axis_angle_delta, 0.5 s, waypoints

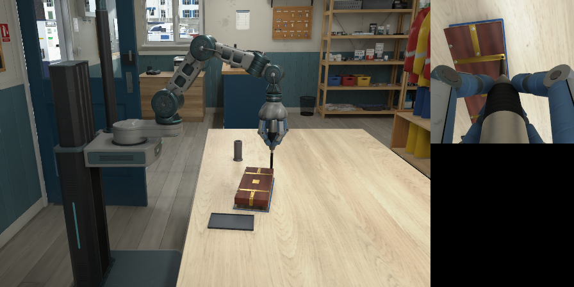R 642 -101 948, -1 -6 -100, 45 -89 5, 23, tips 0 -26 155, 28 0 156, 0 16 156, -15 0 156. Base. Camera 430 -1495 1374, -1 95 -30, 100 1 -1

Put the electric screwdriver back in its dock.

position: -1.3 2.9 5.0; rotation: 0.00 -0.02 1.00 5.4; gripper: 0.8; thumb: -0.1 2.7 -1.5; index: -3.8 -0.7 -2.4; middle: -0.4 -3.2 -2.3; ring: 3.8 -0.9 -3.1
